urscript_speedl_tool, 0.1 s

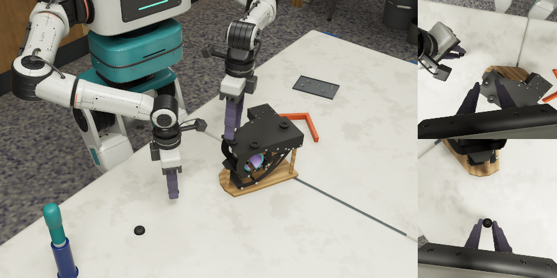R -80 924 931, 4 100 3, 17 3 -98, 28. L 73 777 1004, -4 100 -4, 34 5 94, 44. Base. Camera 971, 1 63 78, 100 -2 0

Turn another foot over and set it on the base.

speedl(in_tool([0.054, -0.087, -0.091, 0.34, 0.57, 0.00]), a=5) # right
rq_move(206) # right
speedl(in_tool([0.044, 0.058, -0.044, 0.56, 0.33, 0.00]), a=5) # left
rq_move(163) # left
set_base([0.000, 0.000, 0.00])
